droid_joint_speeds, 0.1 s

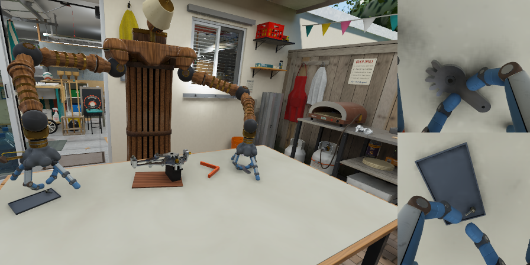R joints 63 96 -128 91 97 -52 -128, 638 -530 49, 0 0 -100, -88 47 0, 15, tips 0 -18 163, 146 0 157, 0 17 163, -146 0 157. L joints 71 77 -113 94 75 -69 -61, 616 484 0, 0 0 -100, 1 100 0, 21, tips 0 20 162, 140 0 163, 0 -21 162, -140 0 162. Torso joints 339. Base. Camera 1549 -221 540, -89 36 -27, 36 93 7

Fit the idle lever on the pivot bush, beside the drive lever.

[0.00, 0.00, 0.00, 0.00, 0.00, 0.00, 0.00, 0.92, 0.000, 0.000, 0.000, 0.000, 0.000, 0.000, 0.000, 0.000, 0.000, 0.000, 0.000, 0.000, 0.00, 0.02, 0.02, 0.01, 0.02, -0.02, 0.00, 0.97, 0.000, -0.014, 0.001, -0.015, 0.000, 0.012, 0.000, 0.013, -0.006, 0.023, 0.000, 0.017, 0.000, 0.000, 0.000, 0.00]
